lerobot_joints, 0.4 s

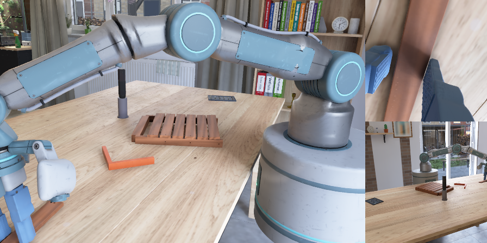R joints -47 70 44 5 73 -57, 508 543 16, -16 -2 -99, -97 -19 16, 42. Torso joints 117. Base. Camera 63 860 405, 37 -87 -32, -91 -40 3
{"j1.pos": -46.7, "j2.pos": 70.2, "j3.pos": 44.2, "j4.pos": 5.5, "j5.pos": 73.1, "j6.pos": -56.8, "grip.pos": 46, "t1.pos": 117.4, "forward.pos": 0.0, "left.pos": 0.0, "turn_left.pos": 0.0}

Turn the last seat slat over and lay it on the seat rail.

{"j1.pos": -46.7, "j2.pos": 70.8, "j3.pos": 43.6, "j4.pos": 5.5, "j5.pos": 73.2, "j6.pos": -56.8, "grip.pos": 41, "t1.pos": 117.4, "forward.pos": 0.0, "left.pos": 0.0, "turn_left.pos": 0.0}
